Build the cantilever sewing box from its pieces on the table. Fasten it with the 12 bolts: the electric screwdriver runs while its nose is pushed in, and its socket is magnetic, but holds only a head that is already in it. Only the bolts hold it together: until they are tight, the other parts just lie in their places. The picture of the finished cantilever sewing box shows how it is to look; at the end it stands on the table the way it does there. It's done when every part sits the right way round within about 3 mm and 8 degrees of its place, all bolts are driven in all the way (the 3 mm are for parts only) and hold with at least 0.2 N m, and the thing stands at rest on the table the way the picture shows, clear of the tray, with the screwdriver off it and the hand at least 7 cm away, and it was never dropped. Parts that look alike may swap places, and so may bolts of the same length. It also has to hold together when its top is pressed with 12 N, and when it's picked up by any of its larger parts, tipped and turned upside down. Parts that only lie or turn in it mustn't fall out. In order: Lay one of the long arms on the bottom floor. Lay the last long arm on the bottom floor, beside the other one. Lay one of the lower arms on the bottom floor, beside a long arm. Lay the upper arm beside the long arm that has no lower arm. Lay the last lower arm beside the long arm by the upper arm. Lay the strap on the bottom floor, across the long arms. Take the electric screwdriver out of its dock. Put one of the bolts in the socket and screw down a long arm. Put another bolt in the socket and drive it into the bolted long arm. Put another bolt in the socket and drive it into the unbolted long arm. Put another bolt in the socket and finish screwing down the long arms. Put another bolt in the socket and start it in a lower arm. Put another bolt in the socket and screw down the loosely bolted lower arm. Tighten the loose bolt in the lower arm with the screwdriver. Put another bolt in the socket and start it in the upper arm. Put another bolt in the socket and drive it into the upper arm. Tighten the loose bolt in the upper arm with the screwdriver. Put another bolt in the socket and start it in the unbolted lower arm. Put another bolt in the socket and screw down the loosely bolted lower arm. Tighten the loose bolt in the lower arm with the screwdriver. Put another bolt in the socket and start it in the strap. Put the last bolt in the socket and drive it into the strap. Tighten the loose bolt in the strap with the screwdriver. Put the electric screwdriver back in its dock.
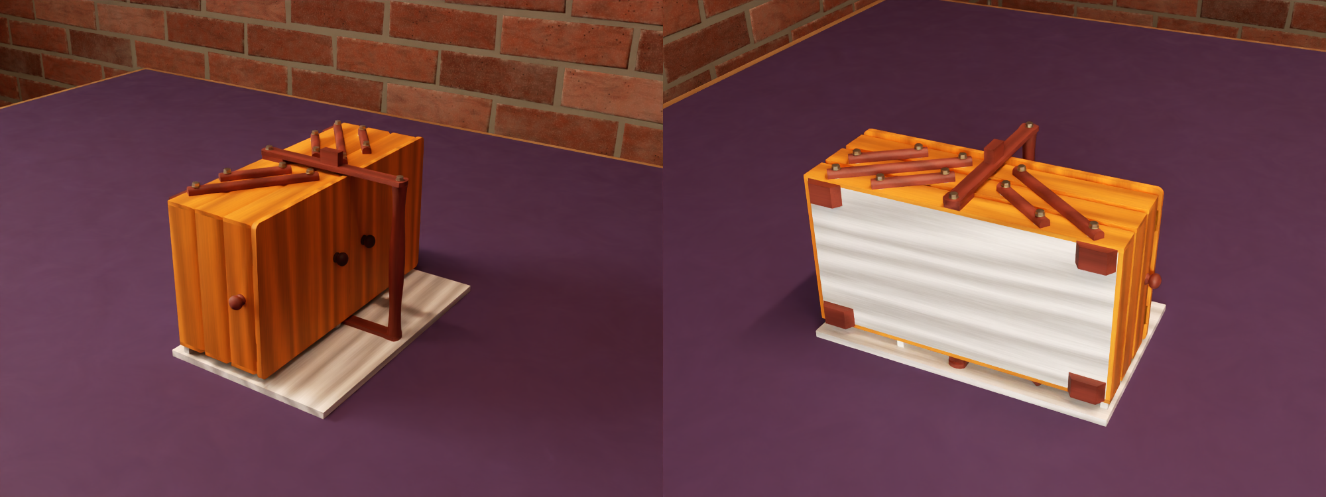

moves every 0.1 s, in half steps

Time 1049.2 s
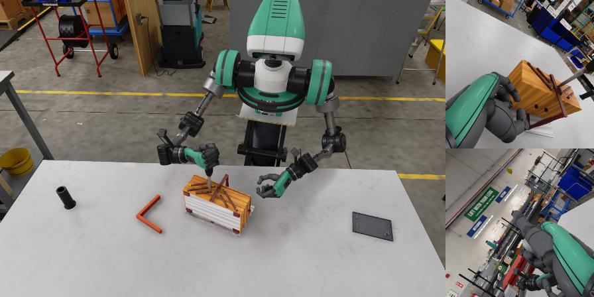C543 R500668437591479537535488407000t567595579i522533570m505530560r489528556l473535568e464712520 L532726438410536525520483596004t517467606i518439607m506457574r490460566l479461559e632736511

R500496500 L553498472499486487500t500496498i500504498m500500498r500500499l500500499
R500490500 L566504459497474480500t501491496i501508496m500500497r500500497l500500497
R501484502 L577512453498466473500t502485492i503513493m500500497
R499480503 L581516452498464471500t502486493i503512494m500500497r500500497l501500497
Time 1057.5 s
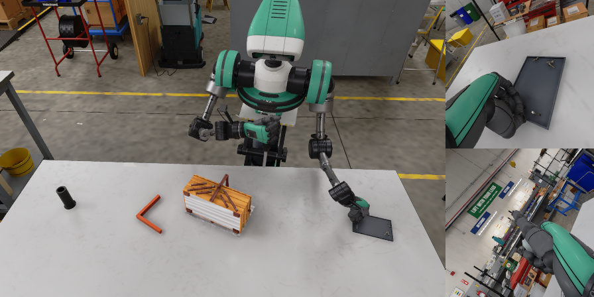C543 R551653453589478540538489408000t567595579i522533570m505530560r489528556l473535567e474720519 L635760420510598482412500453000t517457606i519448607m507455563r490457556l478459551e610734499

L503502493499456498500e434468458
L503500493500458500500e447462455
L504500495502458499500e457458456
L504500495502460499500e468456456
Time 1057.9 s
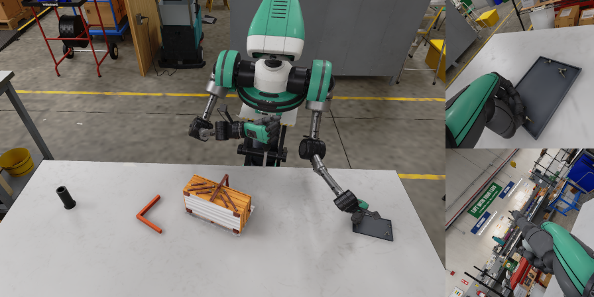C543 R551653453589478540538489408000t567595579i522533570m505530560r489528556l473535567e474720519 L636760419515598485431500428000t517457606i519448607m507455563r490457556l478459551e598727490

L504502495500466500500
L506502494500476500500e492472472
L509502495500488500500
L510502494
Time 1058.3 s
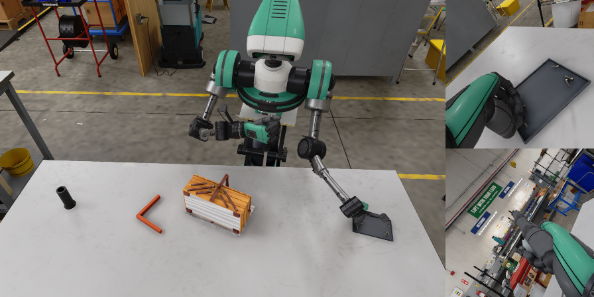C543 R551653453589478540538489408000t567595579i522533570m505530560r489528556l473535567e474720519 L637760418517598489445500417000t517457606i519448607m507455563r490457556l478459551e596721484

R500498500 L512502493
L512502493
L510502494
L511500495500502500500
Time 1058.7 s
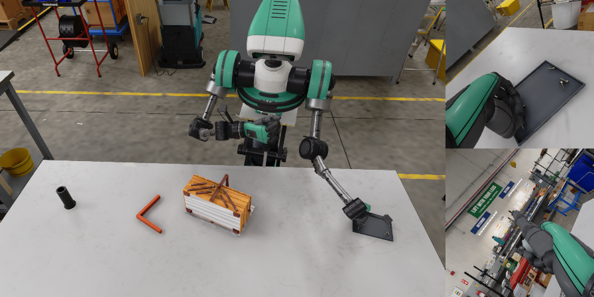C543 R551653453589478540538488408000t567595579i522533570m505530560r489528556l473535567e474720519 L639760416518598489445500417000t517457606i519448607m507455563r490457556l478459551e597720483

L510500496500510500500
L510502496500520500500
L507502496500530500500
L507502496500538500500
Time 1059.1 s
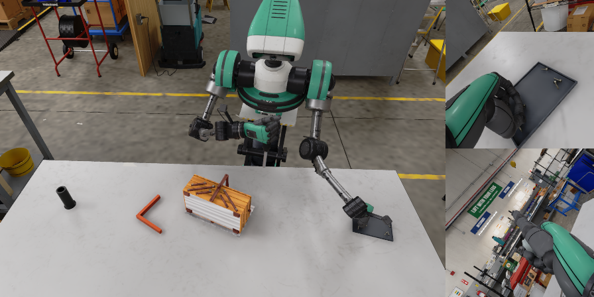C543 R551653453589478540538489408000t567595579i522533570m505530560r489528556l473535567e474720519 L640760416516598487437500422000t517457606i519448607m507455563r490457556l478459551e598722485

L507502496500544500500
L507502496500544500500e515536540
L505502497500544500500
L507502496500544500500
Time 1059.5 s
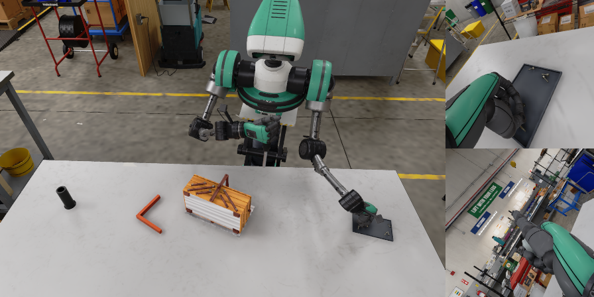C543 R551653453589478540538488408000t567595579i522533570m505530560r489528556l473535567e474720519 L642760414511598483415500447000t517457606i519448607m507455563r490457556l478459551e600729492

L507502496500544500500
L506502494500544500500
L504502495500544500500
L504500495500544500500e525524536
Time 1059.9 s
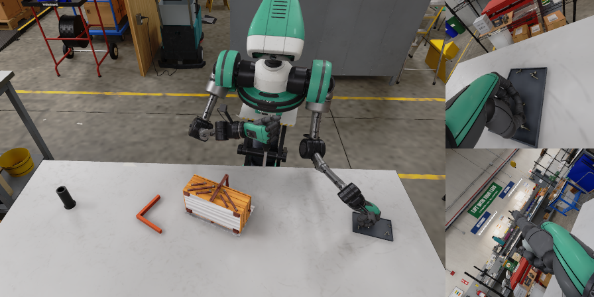C543 R551653453589478540538488408000t567595579i522533570m505530560r489528556l473535567e474720519 L642760413505598480403500475000t517457606i519448607m507455563r490457556l478459551e602734499

L504500495499544498500e546524537
L503502493497544499500e565520537
L503502493498544501500e573514535
L501502494501544502500e573510530
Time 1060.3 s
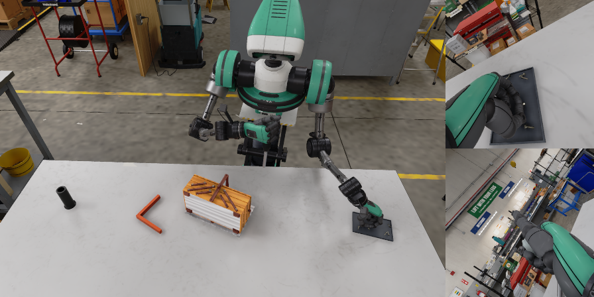C543 R551653453589478540538488408000t567595579i522533570m505530560r489528556l473535567e474719519 L643760412500598479400501506000t517457606i519448607m507455563r490457556l478459551e614738506

L500502496501544502500
L499502494500544500500
L499502494500544500500
L499502494500544500500e535500523
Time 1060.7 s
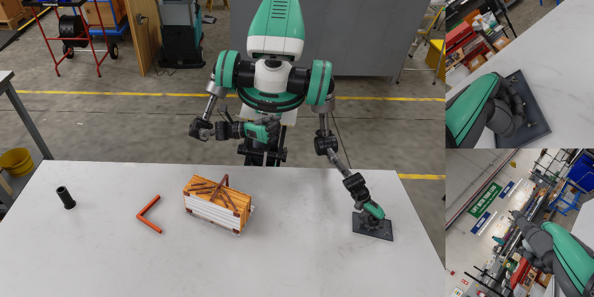C543 R551653453589478540538488408000t567595579i522533570m505530560r489528556l473535567e474720519 L643760411493598481407501536000t517457606i519448607m507455563r490457556l478459551e623739511

L499502494498540501500
L499502494498536501500
L500502496501530502500
L500502496501526502500
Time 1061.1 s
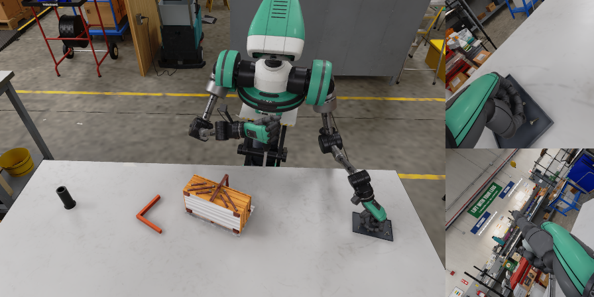C543 R551653453589478540538488408000t567595579i522533570m505530560r489528556l473535567e474720519 L642760410488598483419501559000t517457606i519448607m507455563r490457556l478459551e629738515

L498502497500522500500
L499500498500518500500
L500496500500512500500
L500490500500504500500
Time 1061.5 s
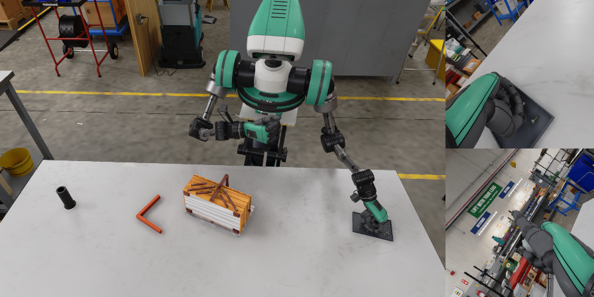C543 R551653453589478540538489408000t567595579i522533570m505530560r489528556l473535567e474720519 L642760409486598485427500569000t517457606i519448607m507455563r490457556l478459551e631738516

L501486502498494501500t503484488i503515489m500500503r500501502l500501501
L502482503498486501500t501496496i501505497m500501506r500502506l500501503
L505482509500476500500t500506500i499495500m500501510r500501506l500501505
L506480510500470500500t500504501i499496501m500501508r500501504l500501505
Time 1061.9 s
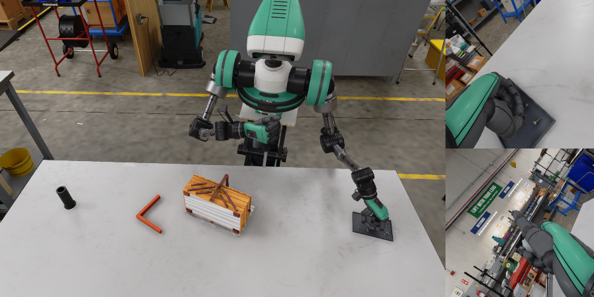C543 R551653453589478540538488408000t567595579i522533570m505530560r489528556l473535567e474720519 L643757410487598483421500562000t517459606i519447607m507456569r490459561l478460554e630738514

L506484510500472500500t500506501i499494501m500501504r500500502l500501502
L504488507500480500500m499500502r500500502l500500502
L502494503502490499500r500500502
Lr500500502
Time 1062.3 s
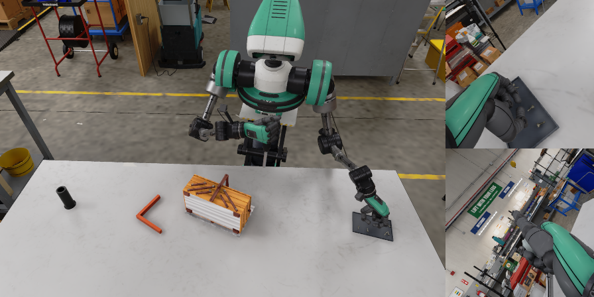C543 R551653453589478540538489408000t567595579i522533570m505530560r489528556l473535567e474720519 L644755411490598482413500549000t517464607i518442608m506457574r490459564l478460557e627738513

L500500500l501500502
Lr500501501
Lr500501501
Lr500501501l500501501
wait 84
L500494500
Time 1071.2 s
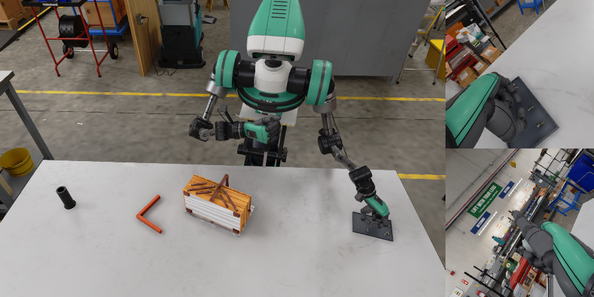C543 R551653453589478540538489408000t567595579i522533570m505530560r489528556l473535567e474720519 L644755411490598482413500549001t517465607i518441608m506457574r490460566l479461560e627738513

L500484500
L500482500500490500500
L500490500500472500500
L496498500500456500500
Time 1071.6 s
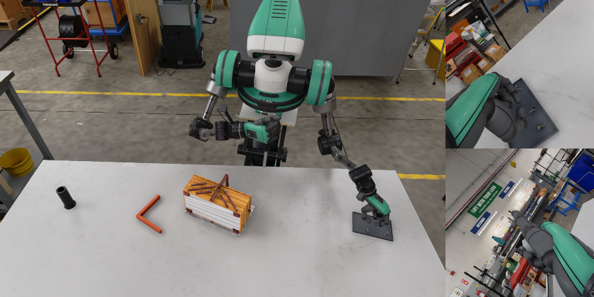C543 R551653453589478540538489408000t567595579i522533570m505530560r489528556l473535567e474720519 L644752411492598481409500542001t517465607i518441608m506457574r490460566l479461560e625738510

L491492501500446500500e466492464
L489490505500444500500
L488498507500452500500
L490508506500466500500
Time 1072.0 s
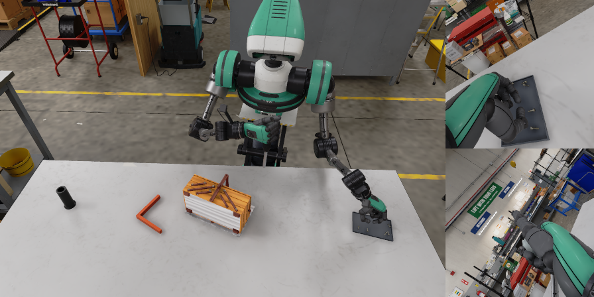C543 R551653453589478540538489408000t567595579i522533570m505530560r489528556l473535567e474720519 L642751412499598479400500506001t517465607i518441608m506457574r490460566l479461560e618736503

L495518503502482499500
L500520500
L500512500500500500500
hold
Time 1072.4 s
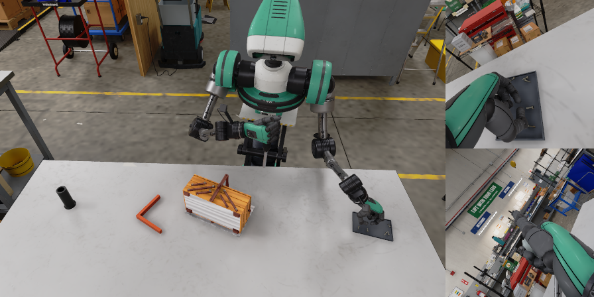C543 R551653453589478540538489408000t567595579i522533570m505530560r489528556l473535567e474720519 L642755412501598480400500497001t517465607i518441608m506457574r490460566l479461560e616736502

hold
hold
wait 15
L500502500
L501510497500498500500
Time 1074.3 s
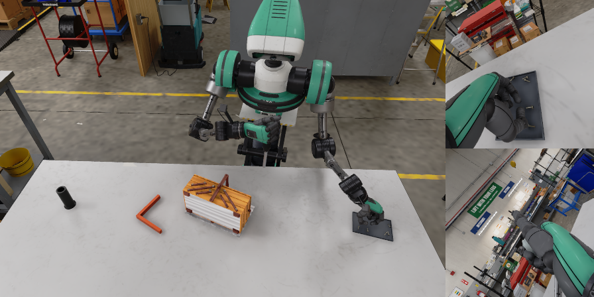C543 R551653453589478540538489408000t567595579i522533570m505530560r489528556l473535567e474720519 L641755412501598479400500498001t517465607i518441608m506457574r490460566l479461560e616736503

L500520493
L498526489499496498500
L496528490499496498500
L497522495
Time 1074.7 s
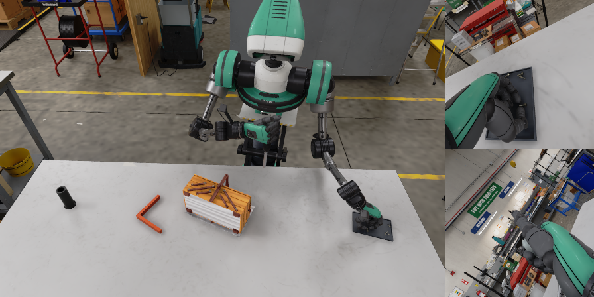C543 R551653453589478540538489408000t567595579i522533570m505530560r489528556l473535567e474720519 L641761410502598479400501495001t517465606i518441608m506457574r490460566l479461560e615736502

L498512497
L500508500
hold
L500506500501498502500
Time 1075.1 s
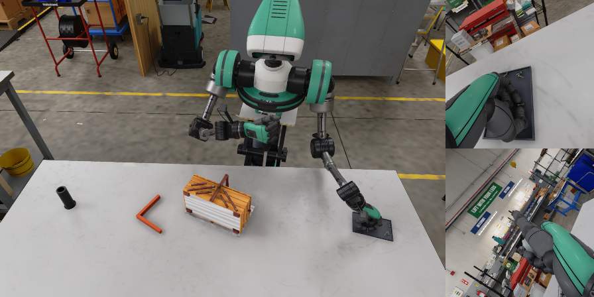C543 R551653453589478540538488408000t567595579i522533570m505530560r489528556l473535567e474720519 L641761410502598479400501495000t517464606i519442608m506457574r490460566l479461560e615736502

hold
hold
hold
Lt501501502
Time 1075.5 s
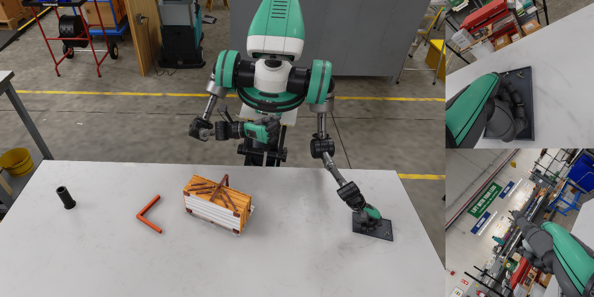C543 R551653453589478540538488408000t567595579i522533570m505530560r489528556l473535567e474720519 L641761410502598479400500494000t517464606i519442607m506457574r490460566l479461560e615735501

Lt501501501
Lt500499499i500502499m500500499r500500499l500500499
Lt501497498i501504498m500500497r500500497l501500497
hold
